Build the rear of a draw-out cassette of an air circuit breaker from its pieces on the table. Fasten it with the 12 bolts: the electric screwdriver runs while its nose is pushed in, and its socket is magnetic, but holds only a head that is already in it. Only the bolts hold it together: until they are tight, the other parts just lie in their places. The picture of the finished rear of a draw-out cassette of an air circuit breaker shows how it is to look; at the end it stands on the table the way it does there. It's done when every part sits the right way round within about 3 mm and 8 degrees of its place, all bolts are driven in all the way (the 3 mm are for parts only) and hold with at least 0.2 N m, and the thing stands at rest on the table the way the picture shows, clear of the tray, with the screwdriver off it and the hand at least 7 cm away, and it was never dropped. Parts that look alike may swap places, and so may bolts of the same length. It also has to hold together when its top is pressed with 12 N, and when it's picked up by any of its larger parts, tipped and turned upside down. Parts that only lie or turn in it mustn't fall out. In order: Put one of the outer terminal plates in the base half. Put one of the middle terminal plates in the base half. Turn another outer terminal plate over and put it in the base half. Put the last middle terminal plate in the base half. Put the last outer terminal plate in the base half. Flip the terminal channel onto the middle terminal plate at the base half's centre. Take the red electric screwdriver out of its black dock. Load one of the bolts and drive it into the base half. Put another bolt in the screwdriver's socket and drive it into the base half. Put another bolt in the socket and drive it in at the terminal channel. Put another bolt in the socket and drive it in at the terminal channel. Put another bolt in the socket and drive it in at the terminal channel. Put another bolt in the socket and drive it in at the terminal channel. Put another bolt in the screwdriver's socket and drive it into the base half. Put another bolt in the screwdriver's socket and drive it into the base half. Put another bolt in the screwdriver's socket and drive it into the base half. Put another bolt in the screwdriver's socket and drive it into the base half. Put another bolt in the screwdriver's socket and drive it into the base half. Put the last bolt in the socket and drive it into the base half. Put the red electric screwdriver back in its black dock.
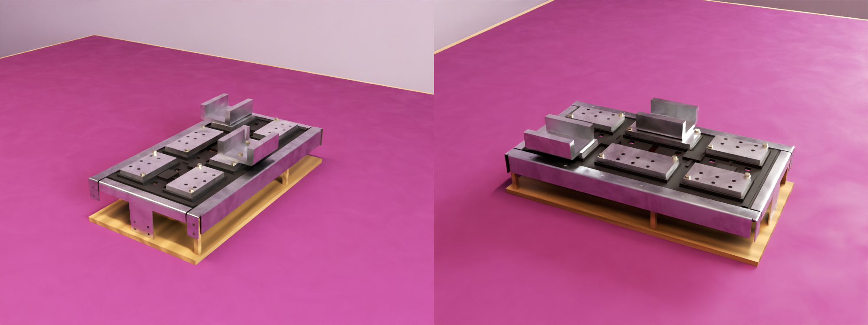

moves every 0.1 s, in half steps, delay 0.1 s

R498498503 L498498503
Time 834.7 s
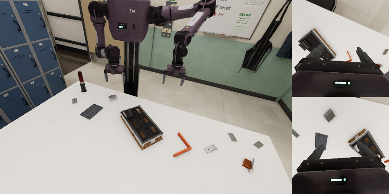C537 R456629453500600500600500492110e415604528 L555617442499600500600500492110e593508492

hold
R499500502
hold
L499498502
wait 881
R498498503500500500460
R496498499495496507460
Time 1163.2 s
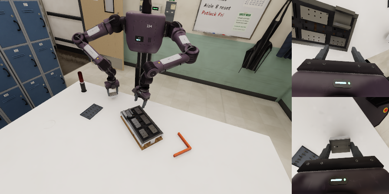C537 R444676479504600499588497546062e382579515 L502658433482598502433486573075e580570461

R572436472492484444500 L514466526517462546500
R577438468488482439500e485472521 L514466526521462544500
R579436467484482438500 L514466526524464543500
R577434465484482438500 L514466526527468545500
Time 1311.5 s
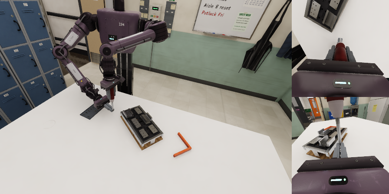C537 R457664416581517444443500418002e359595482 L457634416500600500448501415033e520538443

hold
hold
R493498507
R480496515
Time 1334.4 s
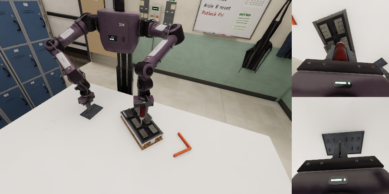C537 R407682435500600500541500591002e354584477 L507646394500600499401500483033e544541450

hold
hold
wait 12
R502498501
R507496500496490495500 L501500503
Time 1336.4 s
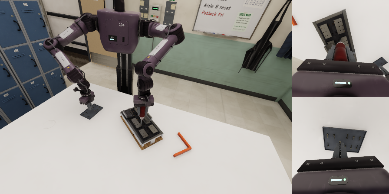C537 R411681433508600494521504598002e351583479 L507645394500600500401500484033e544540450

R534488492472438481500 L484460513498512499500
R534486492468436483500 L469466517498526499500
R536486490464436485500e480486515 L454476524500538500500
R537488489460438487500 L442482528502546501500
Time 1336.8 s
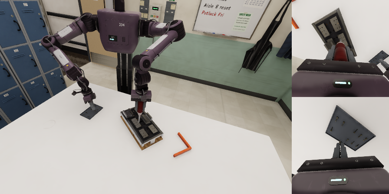C537 R419679431526595482476525594002e345581484 L502638396500600499400500499033e544536450

R535486488459440489500 L436484529500552500500
R534486489455442491500 L434484533500554500500
R536484490451444493500 L436486534500554500500
R534484492449446497500 L436486534500552500500
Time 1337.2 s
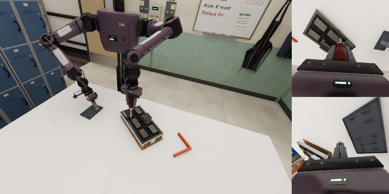C537 R427676428545584469442554561002e342579487 L488635403500600500408500538033e538532449

R534486492448448498500 L436484534500552500500
R536486490445450499500 L434484533502554501500
R537484489441452501500e507508493 L434486533501552503500
R536482490438456502500 L440486531499548502500
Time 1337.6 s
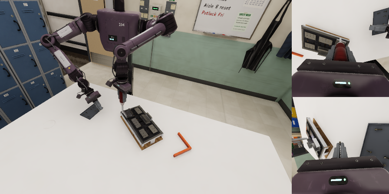C537 R434673426558571460428568516002e341580489 L475633409500600500427500569033e530529447

R536480490437460503500 L446488529500544500500
R534482492435464506500 L456488526500538500500
R536482493434468508500 L466490521500530500500
R534482492432472507500 L478494514500520500500
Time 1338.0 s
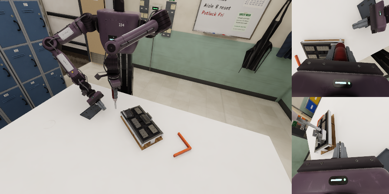C537 R442669423572548450431556455002e344583488 L461630416500600500458500591033e522526446

R534482492431474509500 L487496508499512502500
R533484494433480510500e536528483 L494496505
R532482493438484509500 L499496504500502500500
R535486488452490506500
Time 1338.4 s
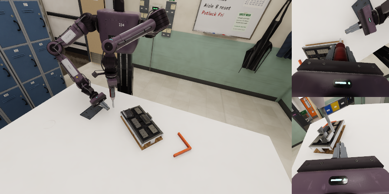C537 R449665421579526445440519423002e350589485 L458630417499600499465500594033e519525446

R537490484468494505500
R532494485483496503500
R521498487
R511500495
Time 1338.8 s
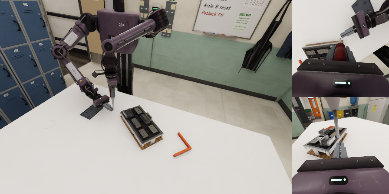C537 R456664417581517444443500418002e358594482 L459630417500600500465500594033e519525446

hold
R501498503
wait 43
L502498501
L497502501
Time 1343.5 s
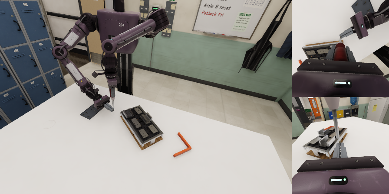C537 R457664416581517444443500418002e358595481 L459630417500600500465500594033e519525446

L493506500
L493506500
L497506501e487502498
L501504503
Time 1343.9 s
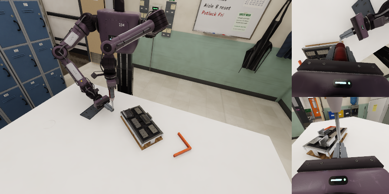C537 R457664416581517444443500418002e358595481 L457632416500600500465500594033e518527446

L501502503
hold
L502500501500494500500
L502500501500476500500
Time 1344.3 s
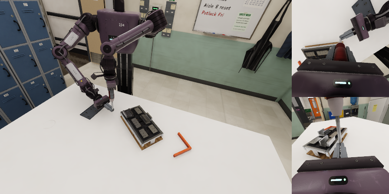C537 R457664417581517444443500418002e358595482 L457633416500600500465500594033e517527446

L503498502499460502500
L503498502499452502500
R503496502 L502498504498448499500
L502498504498446499500
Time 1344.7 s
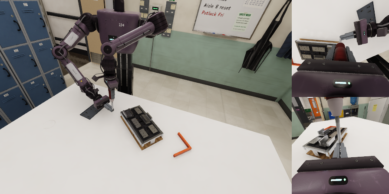C537 R457664416581517444443500418002e358595481 L457633416499600500442499581033e519529445

L499498504500446500500
L501498503500446500500
L499498502500448500500
L499498502499448502500
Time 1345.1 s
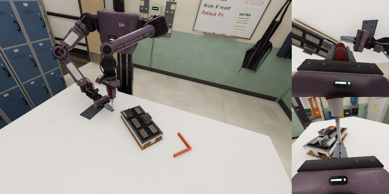C537 R457664417581517444443500418002e358595481 L457633417500600499413501550033e519532444

L499498502499446502500
L500498500502442501500e498512496
L500498500502436501500
L502498501497432501500
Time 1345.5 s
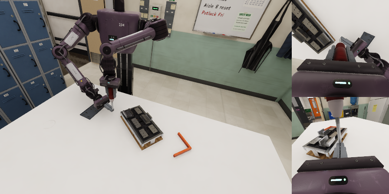C537 R457664416581517444443500418001e359594481 L457633416500600500400500509033e520536443

L503498502497430501500e500504500
L503496502499430502500e496496502
L502496501500430500500
L501496503498432499500e494500498
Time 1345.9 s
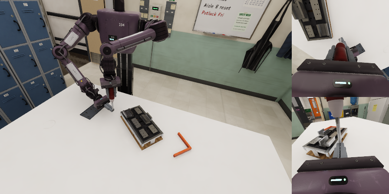C537 R457664416581517444443500418001e358595481 L457634416500600500410500457033e521537443

L501498503497438501500e493492500
L502500504497450501500
L503498502500462500500
L502498501500478500500
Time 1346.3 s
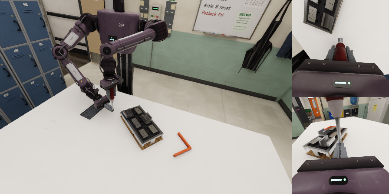C537 R457664416581517444443500418002e358595481 L457634417500600500439500421033e521537443

L502500501500492500500
hold
hold
hold
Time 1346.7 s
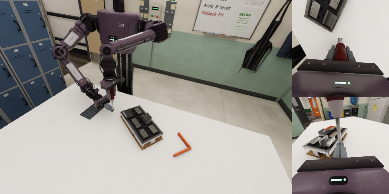C537 R457664416581517444443500418001e358595481 L457634416500600500447501415033e521538443

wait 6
L501498503498498499500
hold
hold
hold
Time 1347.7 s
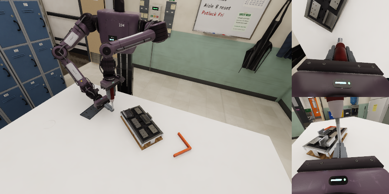C537 R457664416581517444443500418001e358595481 L457634416501600500448500415033e521538443

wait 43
R501500503500500500515
R501500503500500500508
hold
R501498503
hold
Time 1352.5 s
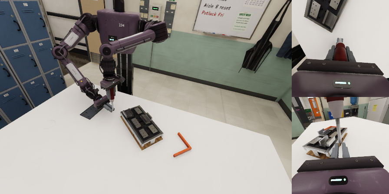C537 R457664416581517444443501418016e358595481 L457634416501600500448500415033e520538443

hold
R498498503
R488496511
R475494519503502499500 L503494502
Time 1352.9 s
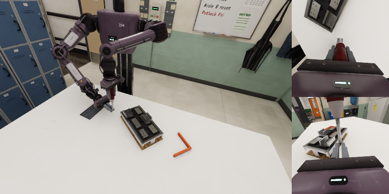C537 R457664417581517444443501418008e358595482 L457634416501600500448500415033e520538443

R467498523519504496500 L511486502500504500500
R466504525541508494505 L522478500500508500500
R470510519556514492500 L541482497500514500500
R479514513563518492500e475468505 L559490492500522500500
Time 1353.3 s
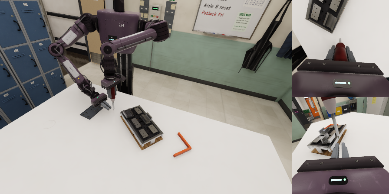C537 R451664420580522444441511420008e351591485 L459632416501600500446500416033e523537444

R480516511568522493500 L577496487502528501500
R480518511568526493505 L587498487502532501500
R478518511565530494497 L591496487500532500500
R477514513564534495500 L589494486498532499500e555486526
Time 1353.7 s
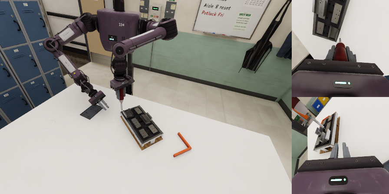C537 R445668424573546449431553451013e345585487 L475631413500600500429501429033e535534447

R475514515563538497500 L588496488500534500500
R477514513562542498500 L589498486500534500500
R475516512559544499500e502490487 L591498484500534500500
R477514513556546500500 L591496484498534499500e538490526
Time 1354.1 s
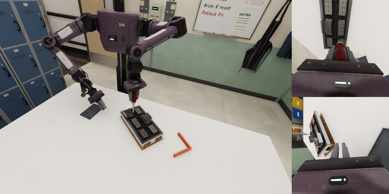C537 R439671426560567457426568503010e343582488 L495631409500600500413500450033e548532453

R477514513554550503500 L588496485498532499500
R475514515551554503500 L581498488500530500500e533510523
R473514515547556506500 L570504490500526500500
R474512514546558507500 L554510491500520500500
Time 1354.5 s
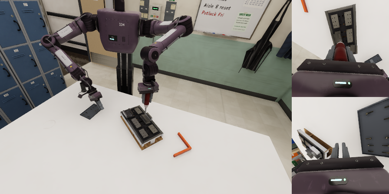C537 R434675429545583468438555556010e344581485 L515631405500600500404500473033e557532460

R474512514544560510500 L529522496498512499500e506522499
R473512515540560513500 L511532502
R471512514536562515500 L501526503
R473512515533564515500e539510471 L497516501500500500500
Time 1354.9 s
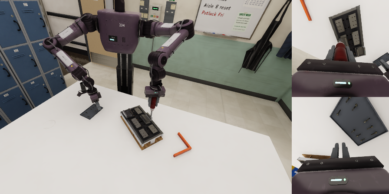C537 R428678431527594481470527591010e349583481 L523637404500600499401500483033e560536461

R475510515528562516500 L498506503e496514492
R477506513524556519500
R481506514518546517500
R486504510513538513500
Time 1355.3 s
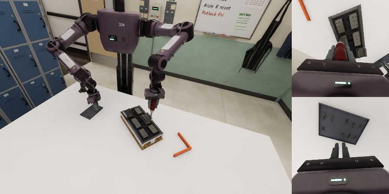C537 R423680434511599492509507599010e356586476 L523639404501600500401500483033e560538461

R488504507508526510500
R491502506505516506500
hold
hold
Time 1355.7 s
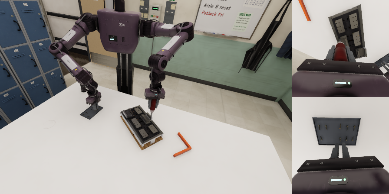C537 R420681435500600500534500594010e361588474 L523639404500600499401500483033e560538461

hold
hold
hold
hold
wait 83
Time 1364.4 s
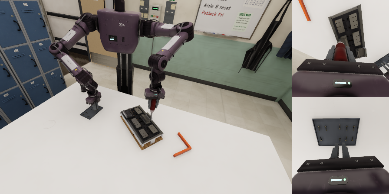C537 R420681436500600500535500594010e361588474 L523639404500600499401500483033e560538461

hold
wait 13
R498508503500502500500 L496502502
R496522502 L496508502
R496526502 L496508502
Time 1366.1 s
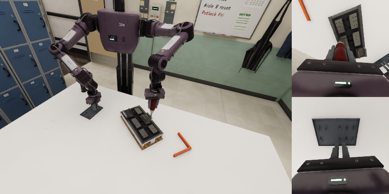C537 R420682436500600500535500594010e361588474 L523640404500600499401500483033e560538461

R498520503 L498506503
R498514503498502499500 L498502503
R498510503 L498500503
R499508502 L499500502
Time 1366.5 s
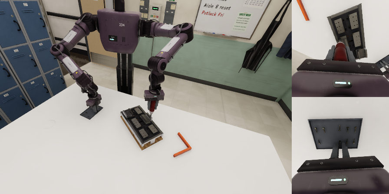C537 R419687436500600500536500593010e362590475 L522642404500600499401500483033e559539460

R499506502
hold
hold
R498500503500500500490
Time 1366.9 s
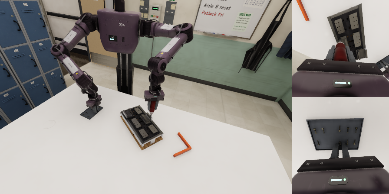C537 R419688435500600500536500593010e362590475 L522642403500600499401500483033e559540460

L499496504
hold
hold
hold
R499500502
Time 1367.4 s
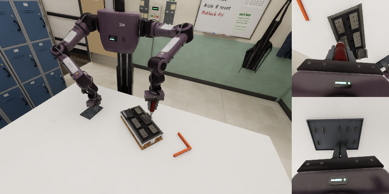C537 R419688436500600500536500593002e362590475 L522642404500600499401500483033e559540460

hold
L498496503
hold
L496498502
L497498501
hold
L501496503
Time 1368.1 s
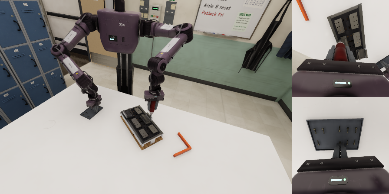C537 R419688436500600500536500593002e362590475 L522643403500600500401500483033e559540460

hold
L499496504
L498498503
hold
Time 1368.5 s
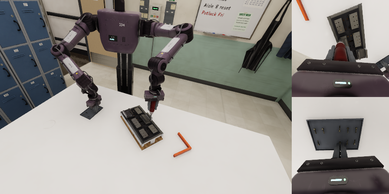C537 R419688436500600500536500593002e362590475 L522643404500600499401500483033e559540460

L499498502
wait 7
R499498502 L498498503
R499496502 L498500503
R499492502 L498500503500502500500
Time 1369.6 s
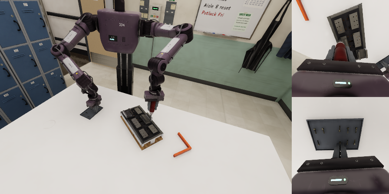C537 R419688436500600500536500593002e362590475 L522643404500600499401500483033e559540460

R498490503 L498500503
R498488503
R499486502 L499498502
R499486502
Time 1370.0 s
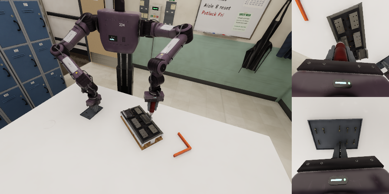C537 R419687436500600500536500593002e362590475 L522644404500600499401500484033e559541460

R499488502
R499488502 L499496504
R499488502 L498496506
R501488503 L497496505
